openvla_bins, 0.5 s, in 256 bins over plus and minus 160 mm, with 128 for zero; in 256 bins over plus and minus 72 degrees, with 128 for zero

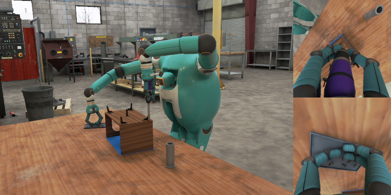R -361 195 1870, 15 98 16, 88 -21 43, 5, tips 0 -12 128, 12 10 130, -12 10 130. L 15 -2 1358, 10 97 20, -31 22 -92, 17, tips 0 19 144, 12 -9 146, -12 -21 145. Base. Camera 1319, -3 -98 -20

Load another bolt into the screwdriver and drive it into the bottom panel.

128 128 128 128 128 128 0 128 130 128 128 126 128 128 126 128 128 129 128 128 128 128 5 128 128 128 128 128 128 128 128 128 128 128 128
